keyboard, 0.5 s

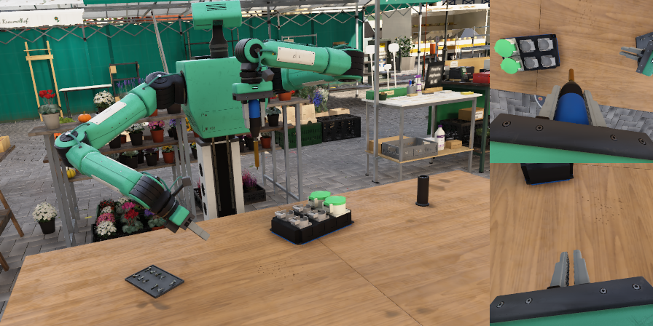R -156 503 1081, 65 74 17, 44 -18 -88, 8. L 13 213 1213, 0 100 0, -95 0 -32, 36. Base. Camera 600, -2 27 96, 100 7 0

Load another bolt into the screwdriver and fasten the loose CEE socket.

R> a70 f25 s78 k13 q12 j31 L> d93 r20 w49 x36
